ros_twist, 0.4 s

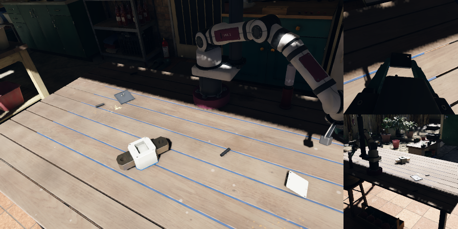R 108 539 53, -52 26 -81, 43 90 1, 53. Camera 872 454 650, -63 -51 -59, -54 83 -14

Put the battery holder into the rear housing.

twist: {linear: {x: 0.110, y: -0.131, z: 0.028}, angular: {x: -0.28, y: -0.50, z: -0.25}}
gripper: {position: 0.043}
